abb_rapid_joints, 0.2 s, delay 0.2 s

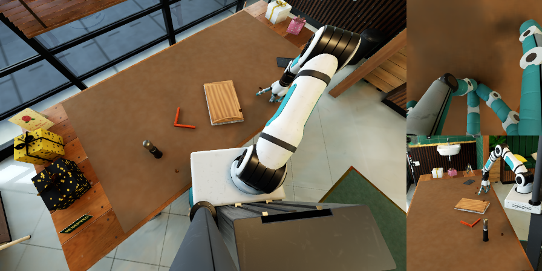R joints 35 54 87 0 39 154, 549 -335 17, 0 1 -100, -99 16 1, 1, tips 0 -7 143, 94 -30 143, 6 7 144, -7 7 144, -97 -32 142. Torso joints 675. Base. Camera 0 179 836, 38 -4 -93, -10 -100 0
MoveAbsJ [34.6,53.7,87.4,0.2,39.0,154.4], vmax, fine, tool0;
g_MoveTo 1.3;
Set_thumb [0.0,-6.8,143.4];
Set_index [93.8,-30.3,143.4];
Set_middle [6.4,7.1,144.4];
Set_ring [-6.7,7.1,144.4];
Set_little [-96.9,-31.6,141.7];
Set_torso [675.0];
Set_base [0.0,0.0,0.0];

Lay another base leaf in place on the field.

MoveAbsJ [34.6,51.5,88.2,0.2,40.5,154.4], vmax, fine, tool0;
g_MoveTo 0.1;
Set_thumb [0.0,-3.4,141.6];
Set_index [91.3,-29.3,144.5];
Set_middle [3.3,4.0,142.2];
Set_ring [-3.7,4.0,142.4];
Set_little [-92.4,-30.4,143.7];
